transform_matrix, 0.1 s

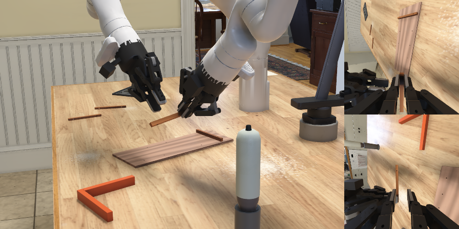R 464 91 167, -30 64 -70, 30 -64 -71, 24. L 401 136 152, 30 -64 -71, -39 59 -70, 9. Camera 678 1230 450, -21 -94 -27, -97 22 -3
right matrix: 0.906 0.297 -0.302 0.464 0.424 -0.638 0.643 0.091 -0.002 -0.710 -0.704 0.167; gripper: 0.024
left matrix: -0.870 -0.389 0.304 0.401 -0.488 0.594 -0.639 0.136 0.068 -0.705 -0.706 0.152; gripper: 0.009

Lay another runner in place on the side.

right matrix: 0.906 0.296 -0.302 0.464 0.423 -0.638 0.643 0.091 -0.002 -0.711 -0.704 0.167
left matrix: -0.899 -0.319 0.300 0.397 -0.437 0.630 -0.641 0.121 0.015 -0.708 -0.706 0.148; gripper: 0.000
